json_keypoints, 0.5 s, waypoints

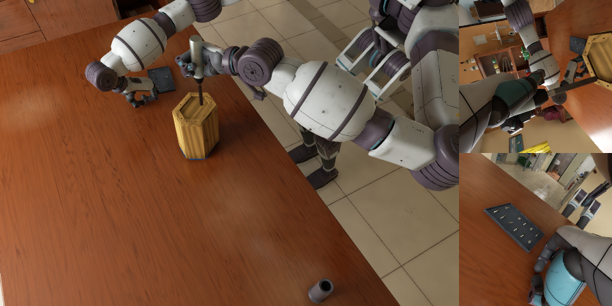R 833 -237 6, -2 1 -100, -100 -6 1, 0, tips 24 44 133, 27 73 135, 9 54 93. L 791 79 399, 89 -23 -39, 27 96 3, 0, tips 83 -118 97, 31 -51 97, 8 -43 81. Base. Camera 962 710 1008, -26 -49 -83, -89 46 1
{"right": {"points": [835.2, -238.9, 125.6, 843.3, -236.7, 5.5, 823.4, -237.9, 5.7], "thumb": [23.9, 44.0, 132.8], "index": [26.8, 72.6, 135.4], "middle": [8.7, 53.9, 93.1]}, "left": {"points": [684.7, 106.9, 446.1, 794.0, 88.4, 399.2, 788.7, 69.1, 398.6], "thumb": [83.2, -118.3, 97.4], "index": [30.9, -50.6, 97.3], "middle": [7.6, -43.3, 81.4]}, "base": [0.0, 0.0, 0.000]}

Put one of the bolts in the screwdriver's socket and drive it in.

{"right": {"points": [835.5, -237.4, 119.0, 843.7, -237.1, -1.1, 823.7, -238.3, -0.8], "thumb": [23.8, 43.9, 132.9], "index": [26.6, 72.9, 135.1], "middle": [8.7, 53.9, 93.2]}, "left": {"points": [683.9, 106.2, 447.7, 792.9, 87.7, 400.2, 787.6, 68.4, 399.6], "thumb": [82.7, -118.0, 98.3], "index": [31.1, -50.5, 91.1], "middle": [7.7, -47.2, 74.5]}, "base": [-0.1, 0.1, 0.000]}
